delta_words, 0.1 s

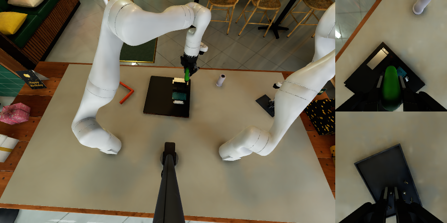R 686 777 435, 0 100 -1, 99 0 14, 11. L 123 617 577, 2 100 1, 62 0 -78, 31. Camera 805, 0 89 45, 100 0 0

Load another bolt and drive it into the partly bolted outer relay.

R right 1 up 1 near 7 tipaway 0 L down 3 close 10
